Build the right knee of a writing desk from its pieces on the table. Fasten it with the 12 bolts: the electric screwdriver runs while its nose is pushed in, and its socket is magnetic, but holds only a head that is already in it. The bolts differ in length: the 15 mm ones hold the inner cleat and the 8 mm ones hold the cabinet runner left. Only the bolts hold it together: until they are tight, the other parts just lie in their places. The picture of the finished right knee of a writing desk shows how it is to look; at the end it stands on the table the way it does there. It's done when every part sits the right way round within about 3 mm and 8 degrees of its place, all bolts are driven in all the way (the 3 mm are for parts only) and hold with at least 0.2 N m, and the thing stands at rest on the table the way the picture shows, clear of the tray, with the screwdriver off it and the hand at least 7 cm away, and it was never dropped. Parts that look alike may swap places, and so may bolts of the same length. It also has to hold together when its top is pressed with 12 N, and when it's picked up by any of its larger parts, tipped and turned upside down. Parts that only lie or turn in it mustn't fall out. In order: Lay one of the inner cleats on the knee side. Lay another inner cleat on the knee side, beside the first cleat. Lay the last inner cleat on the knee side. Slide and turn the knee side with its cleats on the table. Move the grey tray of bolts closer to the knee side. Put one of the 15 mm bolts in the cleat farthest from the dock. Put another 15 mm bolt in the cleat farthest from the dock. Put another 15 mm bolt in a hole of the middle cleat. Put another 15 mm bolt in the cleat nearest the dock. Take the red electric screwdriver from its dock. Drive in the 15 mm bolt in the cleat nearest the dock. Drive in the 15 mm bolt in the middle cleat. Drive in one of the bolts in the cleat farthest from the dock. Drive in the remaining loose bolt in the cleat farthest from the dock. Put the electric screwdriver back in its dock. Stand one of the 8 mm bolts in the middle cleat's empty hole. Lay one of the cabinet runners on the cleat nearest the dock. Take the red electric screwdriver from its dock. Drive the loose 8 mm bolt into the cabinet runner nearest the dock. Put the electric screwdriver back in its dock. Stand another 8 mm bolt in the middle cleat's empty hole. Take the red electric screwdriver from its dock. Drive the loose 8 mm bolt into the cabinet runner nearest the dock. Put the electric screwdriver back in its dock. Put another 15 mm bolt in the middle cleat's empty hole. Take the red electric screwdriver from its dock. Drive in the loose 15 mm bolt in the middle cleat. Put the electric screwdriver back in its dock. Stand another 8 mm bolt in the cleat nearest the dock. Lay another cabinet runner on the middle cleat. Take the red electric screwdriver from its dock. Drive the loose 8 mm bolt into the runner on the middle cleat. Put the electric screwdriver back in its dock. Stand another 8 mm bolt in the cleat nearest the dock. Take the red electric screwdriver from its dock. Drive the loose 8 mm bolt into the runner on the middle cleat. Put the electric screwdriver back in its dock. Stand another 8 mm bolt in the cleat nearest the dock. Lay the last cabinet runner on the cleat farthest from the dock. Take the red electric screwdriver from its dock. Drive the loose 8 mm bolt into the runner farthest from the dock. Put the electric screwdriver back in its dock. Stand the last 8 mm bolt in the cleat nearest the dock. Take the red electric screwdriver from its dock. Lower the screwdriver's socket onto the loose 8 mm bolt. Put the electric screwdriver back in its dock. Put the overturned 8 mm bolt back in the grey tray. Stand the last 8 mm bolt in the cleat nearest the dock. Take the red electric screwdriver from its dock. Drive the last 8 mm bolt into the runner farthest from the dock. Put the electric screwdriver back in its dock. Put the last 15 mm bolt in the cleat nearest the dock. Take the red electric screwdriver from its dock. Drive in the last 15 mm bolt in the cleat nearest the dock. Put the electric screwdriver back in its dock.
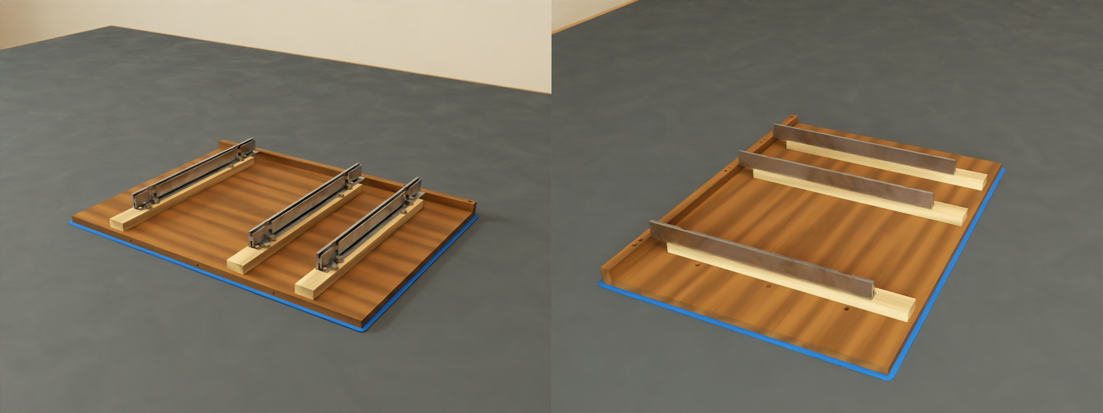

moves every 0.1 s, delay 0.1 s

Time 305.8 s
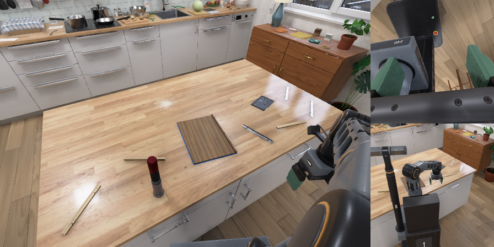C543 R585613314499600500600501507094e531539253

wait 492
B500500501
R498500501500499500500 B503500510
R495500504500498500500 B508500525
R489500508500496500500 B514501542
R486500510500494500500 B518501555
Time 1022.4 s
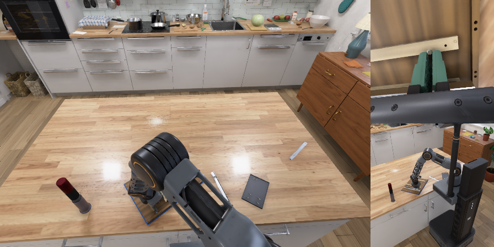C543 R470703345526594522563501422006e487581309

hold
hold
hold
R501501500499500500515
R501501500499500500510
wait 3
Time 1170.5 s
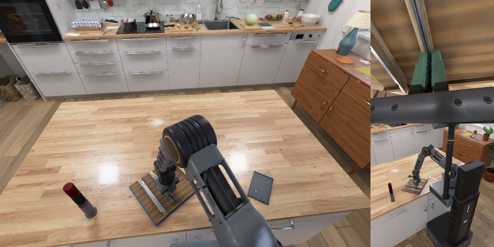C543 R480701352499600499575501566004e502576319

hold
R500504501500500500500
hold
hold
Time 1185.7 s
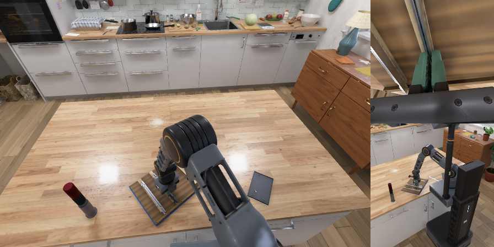C543 R480701352499600499575502566004e502577320

hold
hold
hold
hold
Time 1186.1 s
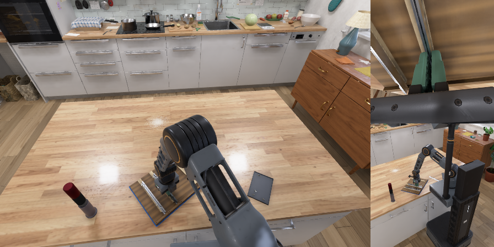C543 R480701352499600499575502566004e502577320

hold
hold
hold
hold
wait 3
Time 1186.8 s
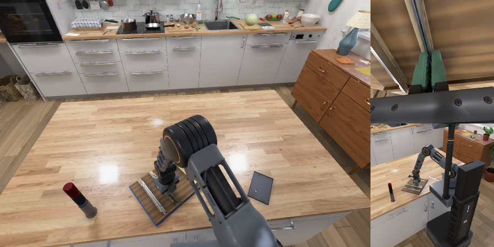C543 R480701352499600499575502566004e502577320

hold
hold
hold
hold
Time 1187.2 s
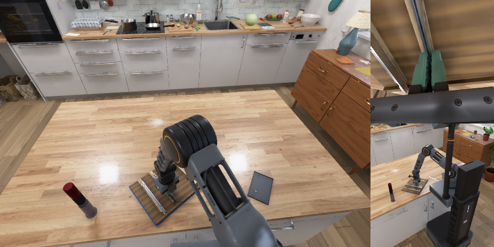C543 R480701352499600499575502566004e502577320

hold
hold
hold
hold
hold
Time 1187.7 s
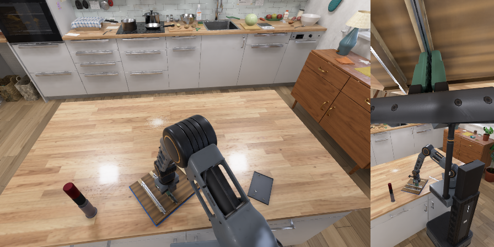C543 R480701352499600499575502566004e502577320

hold
hold
hold
hold
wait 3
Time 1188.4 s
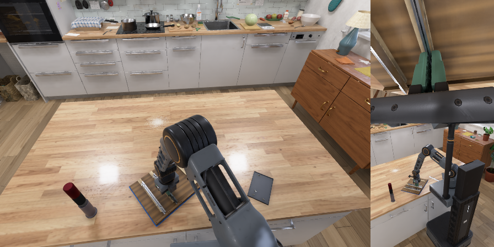C543 R480701352499600499575502566004e502577320

hold
hold
hold
hold
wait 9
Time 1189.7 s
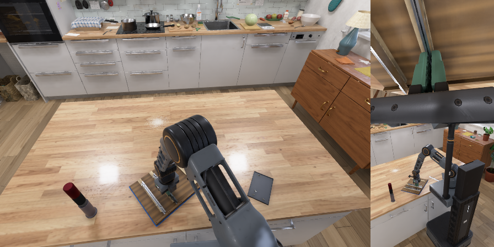C543 R480701352499600499575502566004e502577320

hold
hold
hold
hold
hold
